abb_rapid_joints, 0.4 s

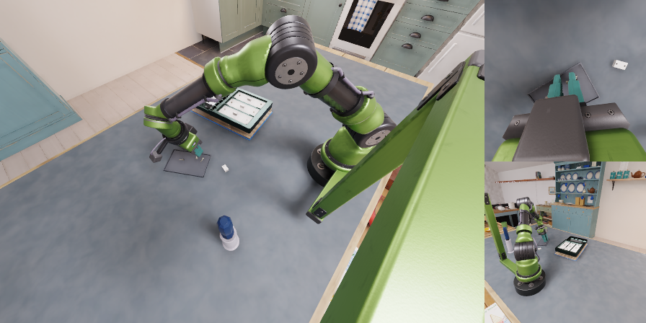R joints -52 49 -15 78 -26 75 102, 394 283 40, 6 -30 -95, -98 -18 0, 16. Camera 27 448 533, 36 -41 -84, -75 -67 0
MoveAbsJ [-51.7,48.6,-14.9,77.6,-25.9,75.3,102.1], vmax, fine, tool0;
g_MoveTo 16.0;

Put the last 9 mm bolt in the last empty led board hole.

MoveAbsJ [-51.6,48.7,-14.8,77.7,-25.7,75.0,102.2], vmax, fine, tool0;
